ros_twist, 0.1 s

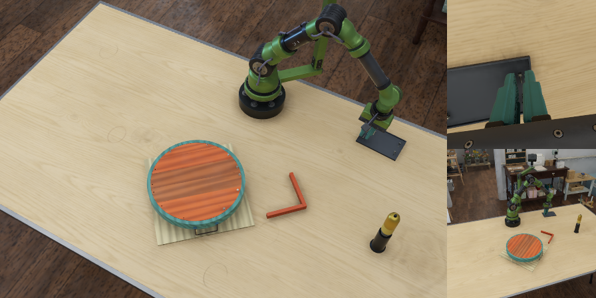R 263 288 38, -10 -10 -99, -72 -68 14, 11. Camera 1132 -463 1468, -54 15 -83, 28 96 -1

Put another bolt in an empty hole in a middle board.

twist: {linear: {x: 0.001, y: -0.011, z: -0.048}, angular: {x: 0.00, y: 0.00, z: 0.00}}
gripper: {position: 0.011}
